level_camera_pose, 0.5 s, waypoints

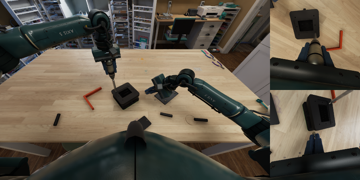R 72 404 352, -63 72 28, -48 -65 60, 3. L -122 294 395, 1 100 0, -94 1 -34, 33. Base. Head 0 48. Camera 1281, 0 74 67, 100 0 0
R518601338437572528452435560003 L469574349501600500406501466033 B500500500 E500500

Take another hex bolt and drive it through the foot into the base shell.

R500597332417542537516453587006 L469574349500600500406500466000
